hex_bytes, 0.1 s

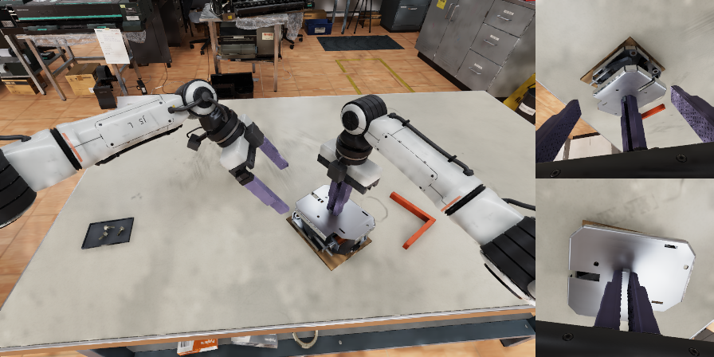R 166 505 408, -2 100 0, 60 1 -80, 9. L 32 427 412, 61 79 -3, 4 0 100, 128. Base. Camera 1355, 0 70 71, 100 0 0

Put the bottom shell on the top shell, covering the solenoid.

7F67EE8468047E5833FF780080080080080080000E800800800
